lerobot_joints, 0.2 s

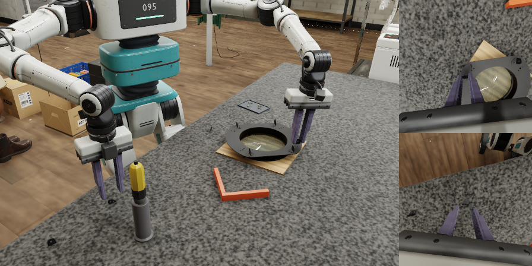R joints 85 52 -101 88 -93 74 -143, 496 -311 812, 0 0 -100, -1 100 0, 38. L joints 91 25 -116 48 -69 75 -7, 598 275 830, -7 -2 -100, -42 -90 5, 17. Torso joints 352. Base. Camera 1240 -520 1400, -73 48 -49, 55 84 0
{"right_j1.pos": 84.5, "right_j2.pos": 51.5, "right_j3.pos": -101.3, "right_j4.pos": 88.4, "right_j5.pos": -93.0, "right_j6.pos": 74.2, "right_j7.pos": -143.0, "right_grip.pos": 30, "left_j1.pos": 91.2, "left_j2.pos": 25.3, "left_j3.pos": -115.9, "left_j4.pos": 47.7, "left_j5.pos": -68.9, "left_j6.pos": 75.5, "left_j7.pos": -6.8, "left_grip.pos": 14, "t1.pos": 352.0, "forward.pos": 0.0, "left.pos": 0.0, "turn_left.pos": 0.0}

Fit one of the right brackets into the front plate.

{"right_j1.pos": 84.5, "right_j2.pos": 51.5, "right_j3.pos": -101.3, "right_j4.pos": 88.4, "right_j5.pos": -93.0, "right_j6.pos": 74.2, "right_j7.pos": -143.0, "right_grip.pos": 30, "left_j1.pos": 90.2, "left_j2.pos": 24.6, "left_j3.pos": -116.0, "left_j4.pos": 46.5, "left_j5.pos": -69.0, "left_j6.pos": 75.2, "left_j7.pos": -7.2, "left_grip.pos": 12, "t1.pos": 352.0, "forward.pos": 0.0, "left.pos": 0.0, "turn_left.pos": 0.0}
